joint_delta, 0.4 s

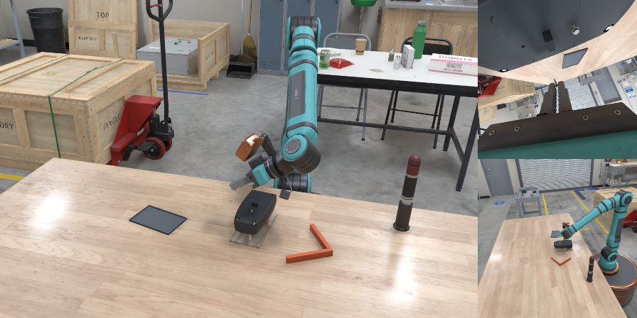R joints -9 -7 126 -55 82 128, 526 -110 128, -2 -83 -56, 99 -11 12, 6. Camera 1648 191 787, -87 -23 -44, -26 97 1

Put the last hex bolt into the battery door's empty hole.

R410476574353491542494
